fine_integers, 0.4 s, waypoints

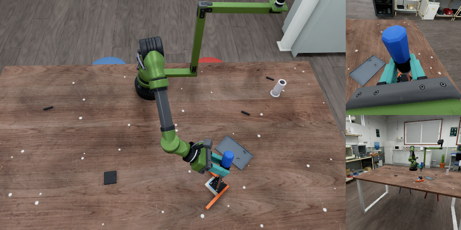R 513 266 199, 26 86 -44, 95 -14 28, 33. Camera 773 56 1013, -51 4 -86, 4 100 2
51262,26634,19888,-16164,-16614,-12828,3250

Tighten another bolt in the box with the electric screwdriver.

52561,28490,22547,-16717,-15042,-10837,28
